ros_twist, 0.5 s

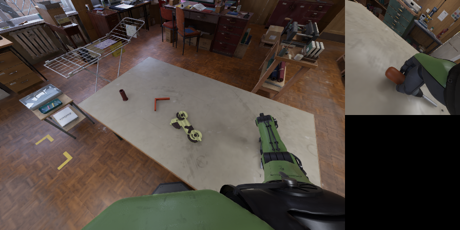R 370 -636 794, -2 -3 -100, -52 -85 4, 29, tips 15 24 124, 24 68 125, 6 68 125, -10 43 56. Base. Head -5 54. Camera 124 -7 1510, 59 -5 -81, -9 -100 0

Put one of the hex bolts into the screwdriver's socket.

twist: {linear: {x: 0.082, y: -0.110, z: 0.113}, angular: {x: -0.31, y: -0.39, z: 0.15}}
gripper: {position: 0.014}
thumb: {thumb_x: 0.000, thumb_y: 0.000, thumb_z: 0.000}
index: {index_x: 0.000, index_y: 0.000, index_z: 0.000}
middle: {middle_x: 0.000, middle_y: 0.000, middle_z: 0.000}
ring: {ring_x: 0.000, ring_y: 0.000, ring_z: 0.000}
cmd_vel: {linear: {x: 0.000, y: 0.000}, angular: {z: 0.000}}
head: {pan: 0.00, tilt: 0.00}
